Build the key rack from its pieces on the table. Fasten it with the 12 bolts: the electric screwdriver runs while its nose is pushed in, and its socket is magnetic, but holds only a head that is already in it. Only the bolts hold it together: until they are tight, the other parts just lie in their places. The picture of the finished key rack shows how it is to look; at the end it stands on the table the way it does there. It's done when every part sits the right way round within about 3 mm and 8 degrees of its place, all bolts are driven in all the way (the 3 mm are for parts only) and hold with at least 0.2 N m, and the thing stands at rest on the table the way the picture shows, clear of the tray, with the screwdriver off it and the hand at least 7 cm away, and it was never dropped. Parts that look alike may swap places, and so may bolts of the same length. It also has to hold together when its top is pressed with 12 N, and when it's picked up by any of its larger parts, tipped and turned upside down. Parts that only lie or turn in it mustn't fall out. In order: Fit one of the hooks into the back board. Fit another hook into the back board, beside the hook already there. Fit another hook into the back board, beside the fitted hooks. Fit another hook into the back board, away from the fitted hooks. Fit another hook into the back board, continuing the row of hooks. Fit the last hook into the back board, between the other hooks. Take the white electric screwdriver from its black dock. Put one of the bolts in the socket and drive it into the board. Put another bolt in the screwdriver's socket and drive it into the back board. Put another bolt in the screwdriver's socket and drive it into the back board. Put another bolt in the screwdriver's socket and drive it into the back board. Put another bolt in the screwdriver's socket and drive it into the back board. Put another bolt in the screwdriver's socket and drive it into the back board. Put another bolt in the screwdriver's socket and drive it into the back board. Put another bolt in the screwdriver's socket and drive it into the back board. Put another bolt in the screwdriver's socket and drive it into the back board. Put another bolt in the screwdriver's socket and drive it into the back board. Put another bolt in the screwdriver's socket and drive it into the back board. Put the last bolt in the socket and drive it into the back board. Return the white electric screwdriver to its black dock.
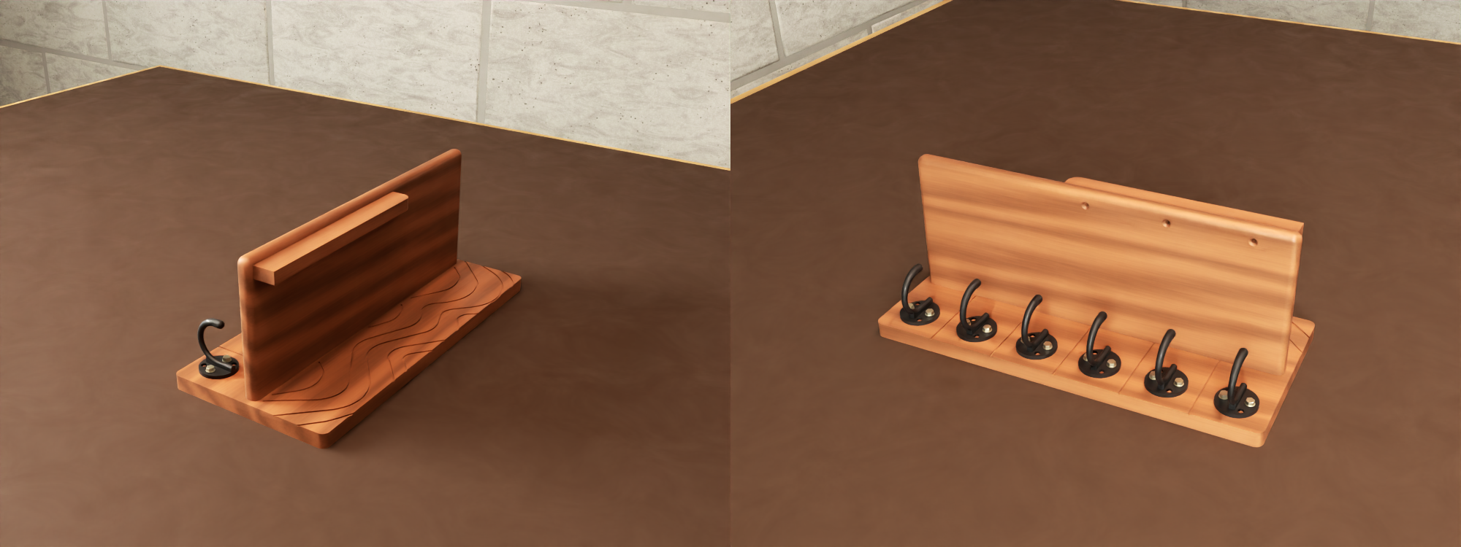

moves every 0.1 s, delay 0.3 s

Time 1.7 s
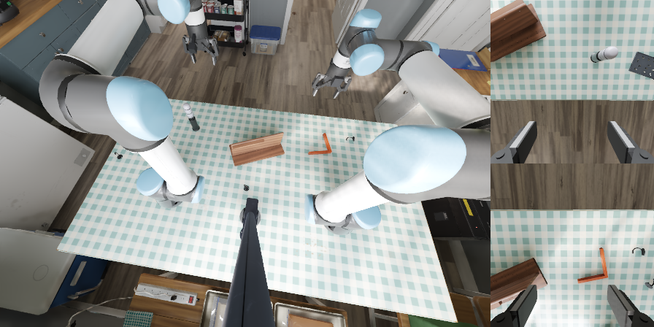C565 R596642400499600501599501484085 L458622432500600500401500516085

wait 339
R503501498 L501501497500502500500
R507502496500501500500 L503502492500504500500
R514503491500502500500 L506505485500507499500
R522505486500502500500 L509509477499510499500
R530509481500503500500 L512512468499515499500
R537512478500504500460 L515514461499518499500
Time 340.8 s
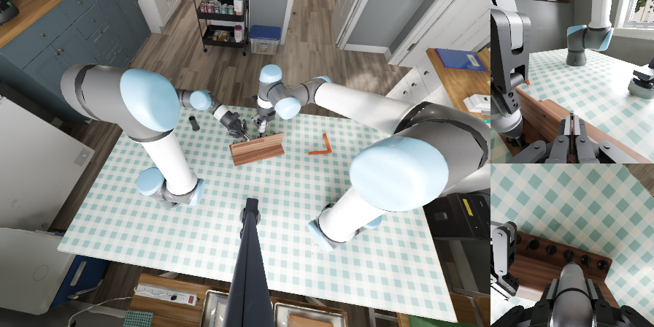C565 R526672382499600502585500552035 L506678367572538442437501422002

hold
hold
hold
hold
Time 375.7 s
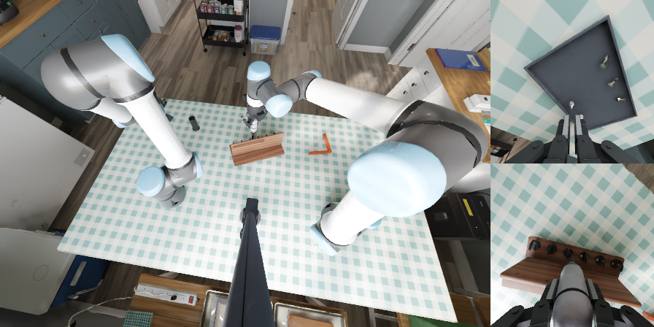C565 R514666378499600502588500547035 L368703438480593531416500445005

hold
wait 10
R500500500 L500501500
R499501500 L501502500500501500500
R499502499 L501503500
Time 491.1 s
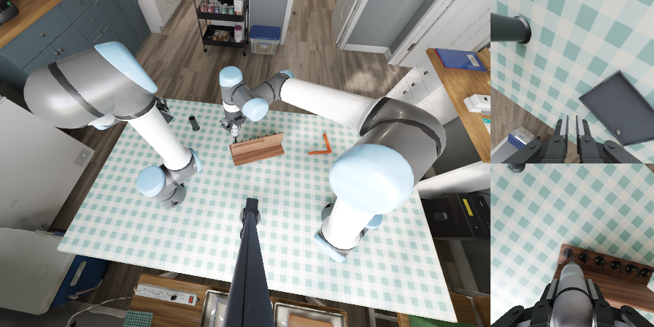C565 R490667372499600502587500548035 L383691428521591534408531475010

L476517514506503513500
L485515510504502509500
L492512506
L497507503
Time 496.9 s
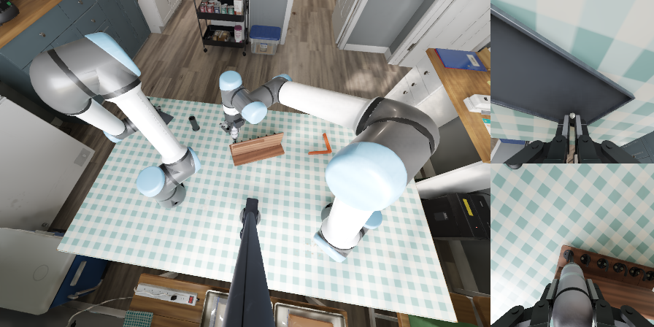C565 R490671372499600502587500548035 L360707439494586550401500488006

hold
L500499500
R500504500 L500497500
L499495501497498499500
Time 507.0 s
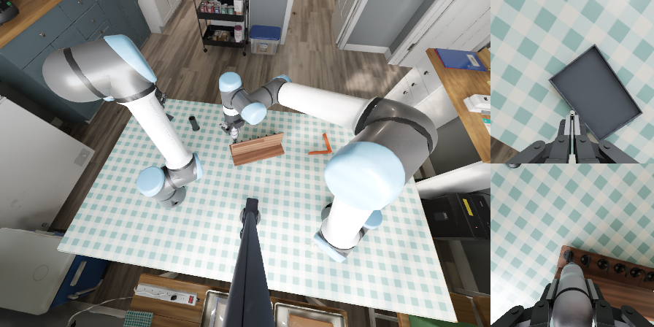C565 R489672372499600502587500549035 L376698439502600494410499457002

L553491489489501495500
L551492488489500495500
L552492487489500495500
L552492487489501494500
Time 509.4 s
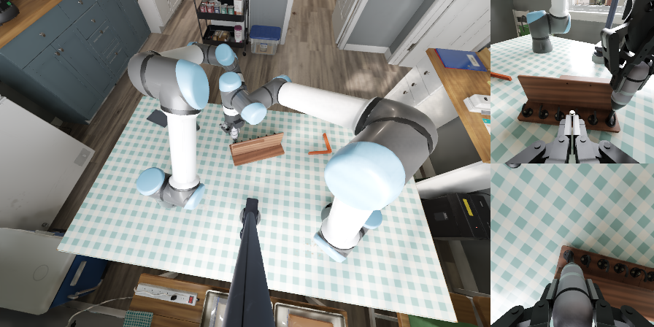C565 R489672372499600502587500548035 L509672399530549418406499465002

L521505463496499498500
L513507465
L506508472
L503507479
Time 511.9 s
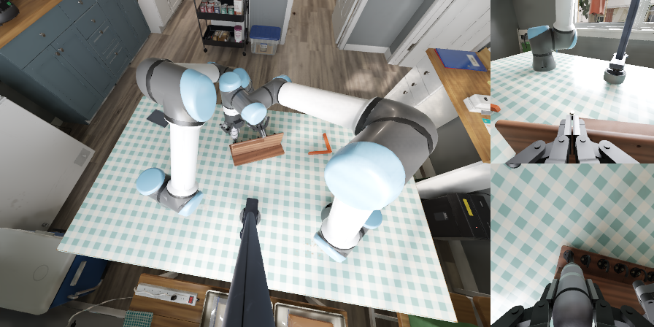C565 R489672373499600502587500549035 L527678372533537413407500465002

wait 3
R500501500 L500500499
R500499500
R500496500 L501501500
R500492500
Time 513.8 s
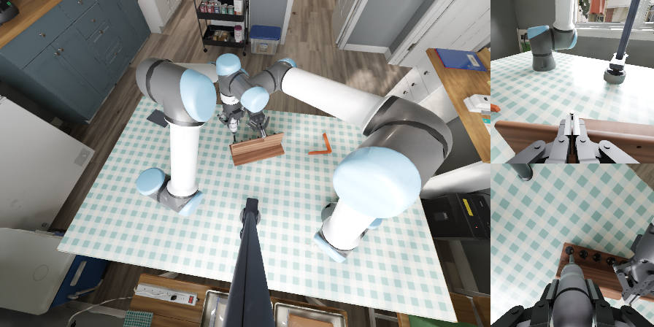C565 R489656372499600502587500548035 L527678371533538413406500465002

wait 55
R500498500
R500494500 L499499501
R500488501500499500500 L497496504500499500500
R502478502500498500500 L492493509499496499500
R504468504500497500500 L485491515499492499500
R506458507500496500500 L477489522498488498500
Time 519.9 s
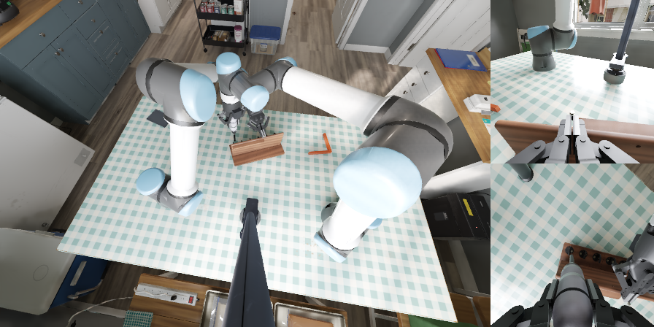C565 R489655372499600502587500549035 L527678372533538413407500464002

R508452510500495500500 L470489527497484497500
R510449513500495500500 L464492527496480497500
R513453516499495499500 L463495524495478497500
R515463519499495499500 L467498517495481497500
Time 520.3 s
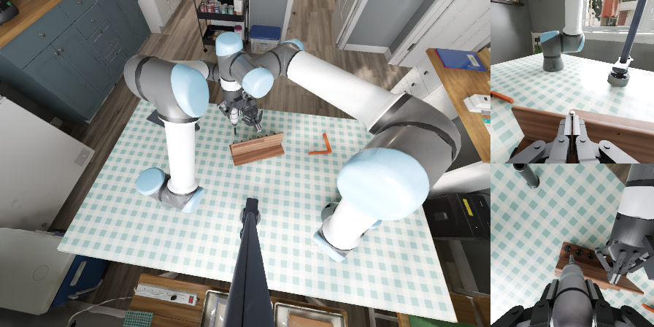C565 R491640375499600502585500553035 L519673379546535418413501452002

R517474521500495500500 L472499509496485497500
R516491519500496500500 L480500502498490498500
R513504516500497500500 L487501499499494499500
R509514512500497499500 L494501498499497500500
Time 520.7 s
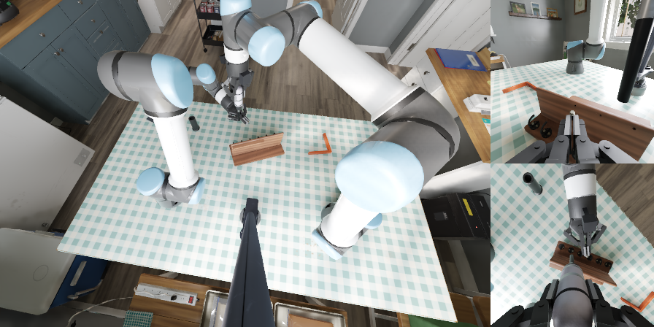C565 R497622382499600502580500560035 L504672389570527433431500428002

R506516508
R503513504
R501507501
hold
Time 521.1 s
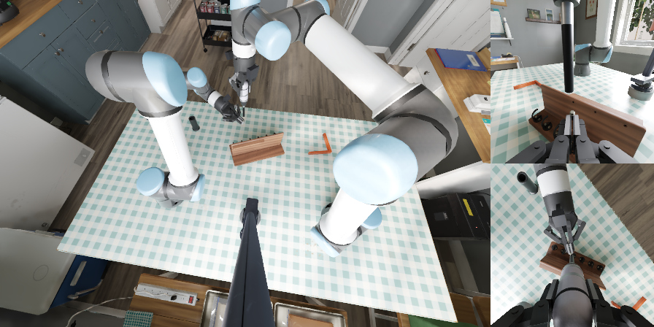C565 R503625388499600502577500564035 L499672389576524439437500422002

R500500500
hold
hold
hold
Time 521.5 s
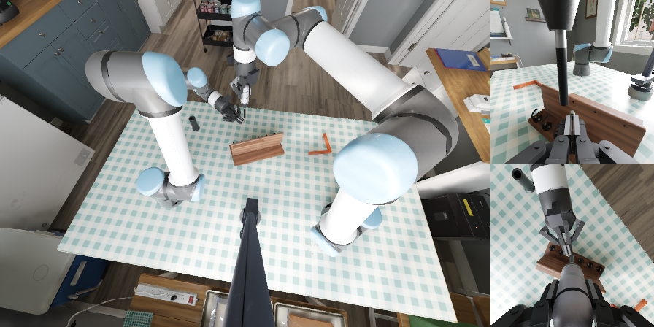C565 R503628389499600502577499563035 L499672389575524439437500422002

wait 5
R500500499
R499502497
R497504495
R497505494
R498505495500499500500
R499504498500498501500 L500499500
R500503500500498501500
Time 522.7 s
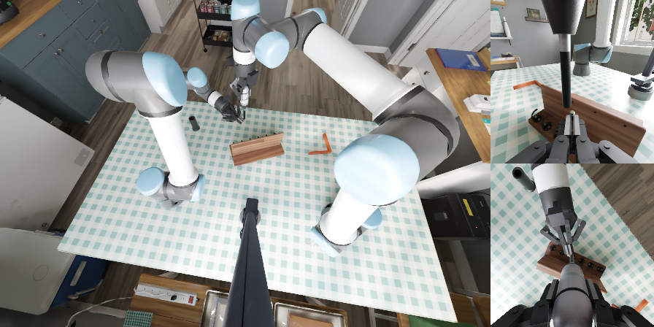C565 R502629387499600502577500563035 L499672389575524439437500422002

R500501500500497500500
R500501499500497500500
R501501500500497500500
R502500501500497500500
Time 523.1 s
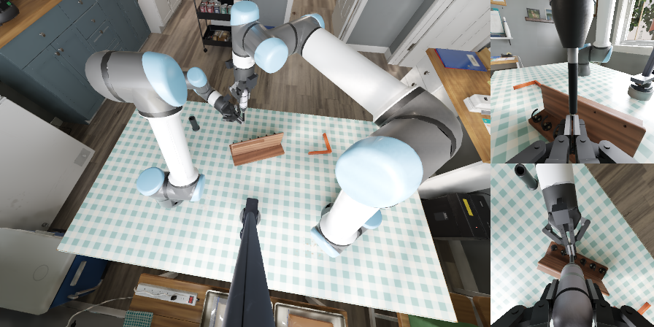C565 R502631386498600502576500565035 L499672389575525439437500422002

R501500502500496500500
R499500502
R498500501
R498501500501502500500
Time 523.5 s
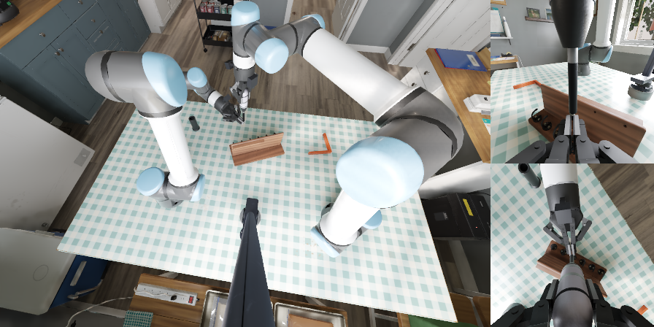C565 R502631386498600502573500569035 L499672389575525439437500422002

R500501499501507500500
R501501499501511500500
R500500500500512501500
R499501500500510500500
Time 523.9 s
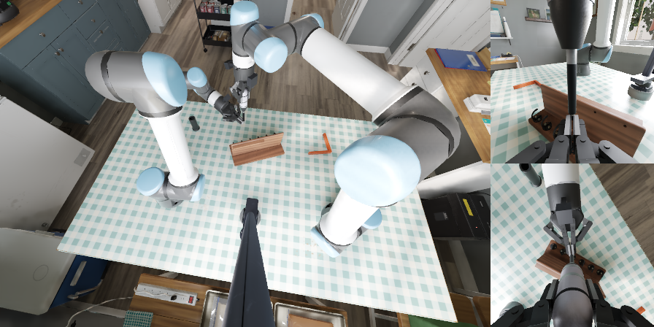C565 R502632387499600502572500570035 L499672389575525439437500422002

hold
R500500500
hold
hold
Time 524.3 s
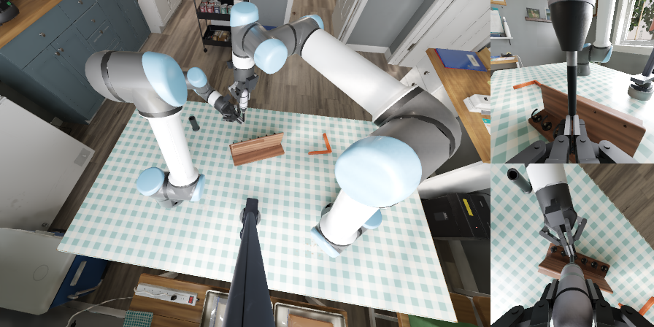C565 R502632386499600502582500557035 L499672389575525439437500422002

hold
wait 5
L500500500500500500514
L500500500500500500504
hold
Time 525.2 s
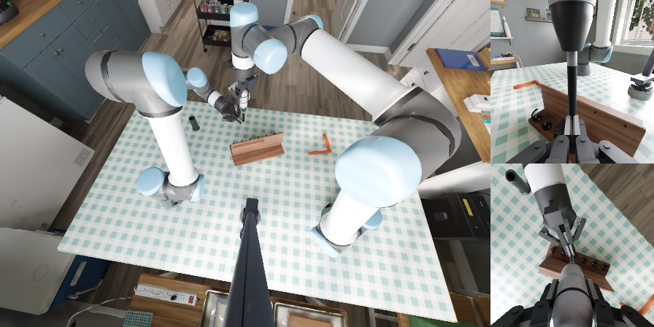C565 R502632386499600502583500556035 L499672389575525439437500422002

hold
hold
hold
L499500501
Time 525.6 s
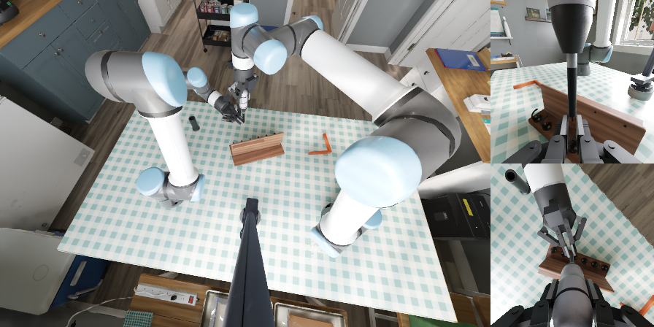C565 R502632386499600502583499556035 L499672389575525439437500422010

R499498499500501500500 L497500502
R496499496 L494498505
R492504493500502500500 L490496509
R487511489500503500500 L484493513
R482519485500505500500 L477490518
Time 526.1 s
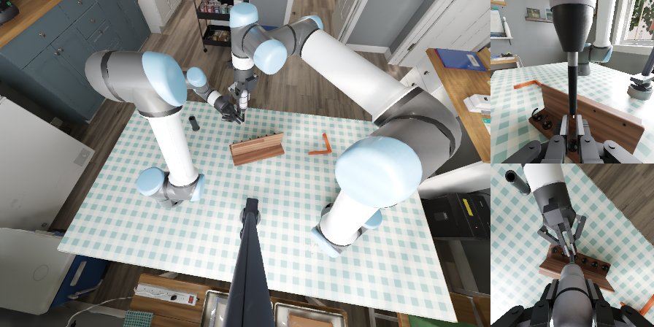C565 R501632386499600502583500556035 L498672389575525439437500422010

R479526482500506500500 L473488521
R477535480500506500500 L470486524
R478538480500506500500 L471487523
R480537482500506501500 L475489520
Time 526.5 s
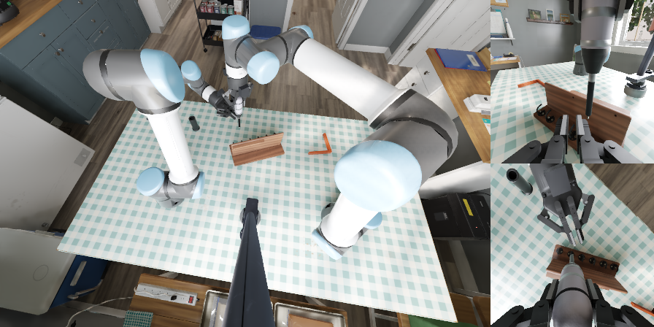C565 R495638381499600503586499551035 L490668396575525439437500422010

R485534487500504501500 L481492516
R490530491500503500500 L488495511
R495524494500502500500 L493498506
R499517497
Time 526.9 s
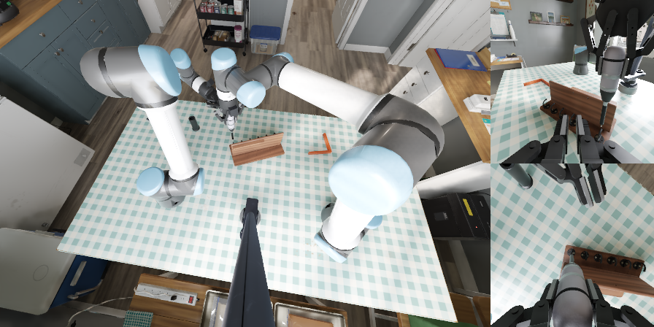C565 R486655373499600502590500543035 L479663405575525439437500422010

R501512500
R502508501
R501504500
hold
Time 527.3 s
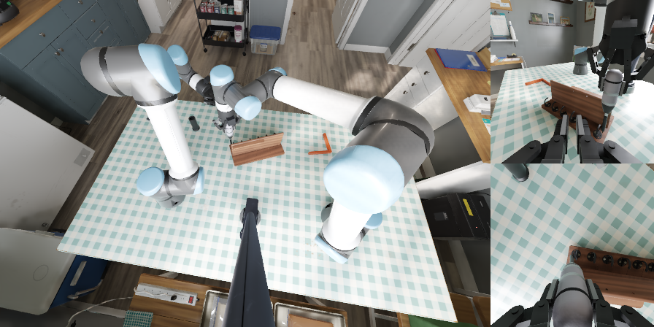C565 R484665371500600502591500541035 L476662408575525439437500422010

hold
hold
hold
hold
hold
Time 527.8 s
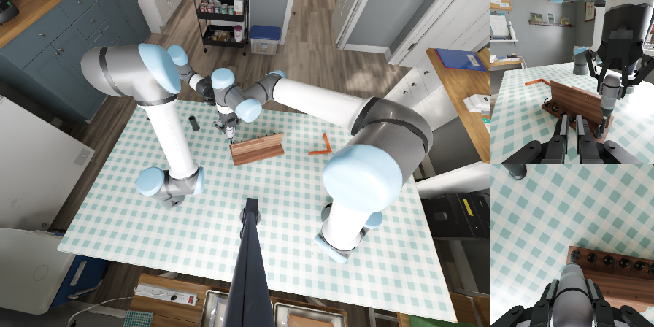C565 R484667371499600502591500541035 L476662408575525439437500422010

hold
hold
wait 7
R501499500
R502500500
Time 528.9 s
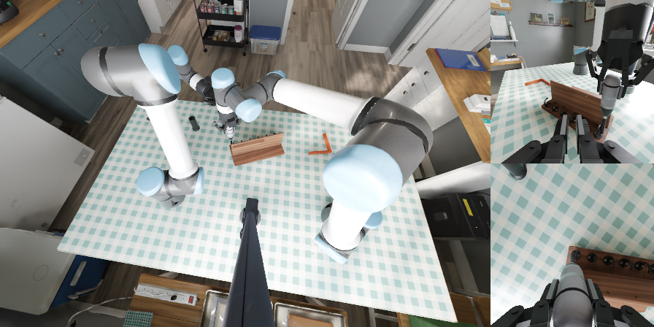C565 R484667371499600502591500541035 L476662408575525439437500422010

R502501501
R501502501
R501502501
R500502501
R500502500
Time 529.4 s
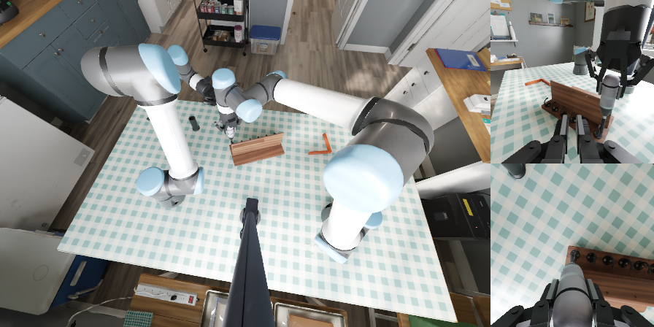C565 R485667371499600502591500541035 L476662408575525439437500422010

R500502500
R500501500
hold
R500499500
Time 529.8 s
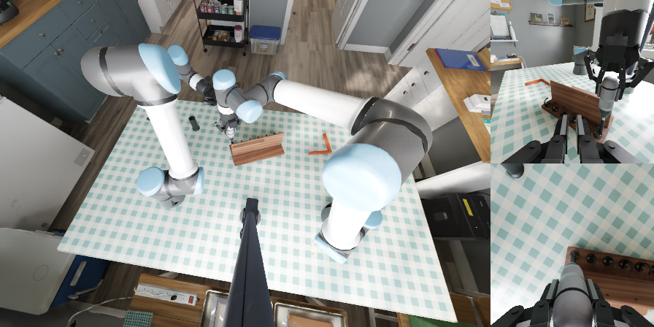C565 R485669371499600502591500541035 L476662408575525439437500422010

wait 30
L501499500
R500500500 L504499498500501500500
R500502500 L510499496501503500500
R500503500 L519500493502506501500
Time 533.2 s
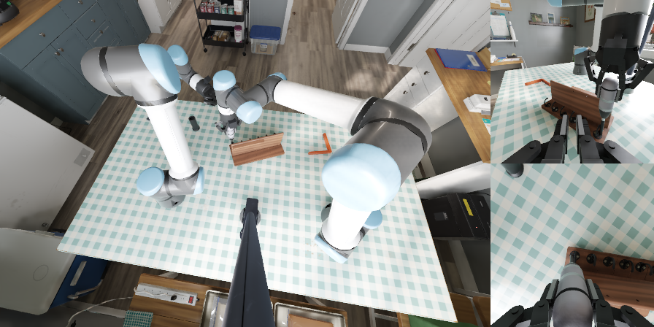C565 R485669371499600502591500541035 L476662408575525439437500422010

R500504500 L527501490502508502500
R500505500 L535504489502510502500
R501505500 L541508490503511502500
L546512488503513502500
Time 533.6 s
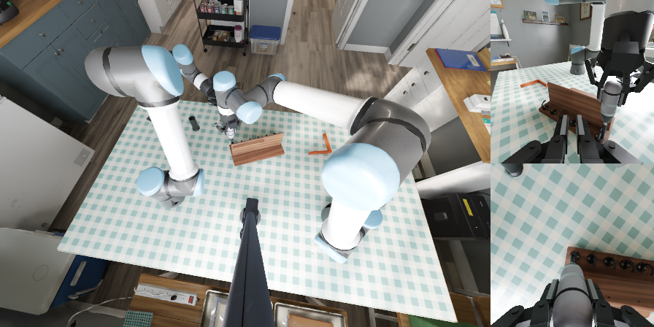C565 R485670371499600502591500541035 L482662405571527435432501427010

L545514486503513502500
L544515481503513502500
R500504500 L541513475503513501500
L536511466502512501500
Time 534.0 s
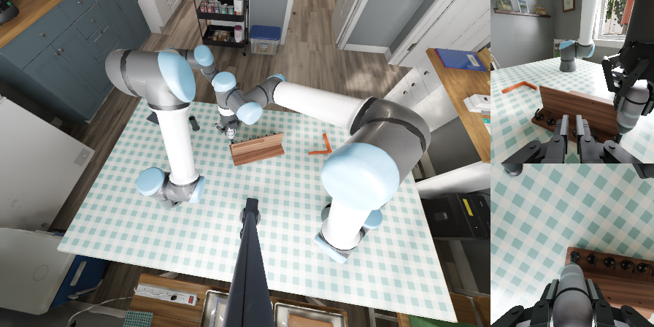C565 R485671371499600502591500541035 L500666400557531424420501440010

L529510461502511501500
R500504500 L520509460502508501500
L513510463501506501500
L508509469
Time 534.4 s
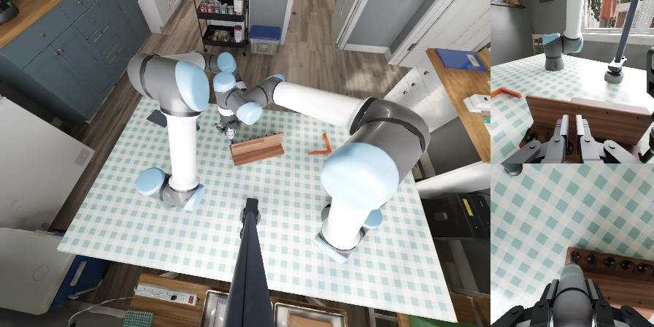C565 R485671371499600502591500541035 L517671387541535416410501457010

L504508478501501500500
R500504500 L501506489501500500500
R501504500 L500505495
R501504500
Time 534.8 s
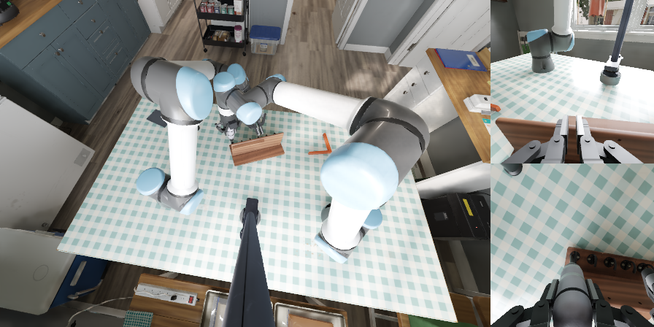C565 R485671371499600502591500541035 L522675372533537413407500464010

hold
R500504500
hold
hold
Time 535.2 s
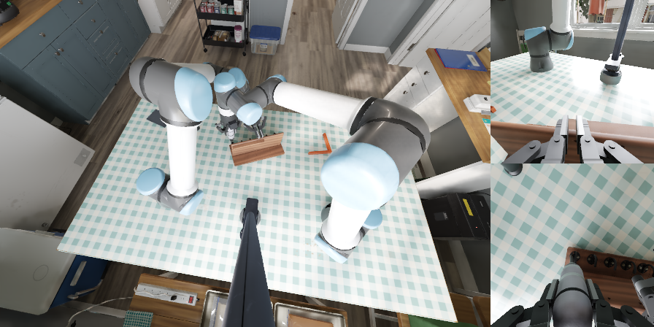C565 R485671371499600502591500541035 L522677370533537413407501464010

hold
hold
R501504500
hold
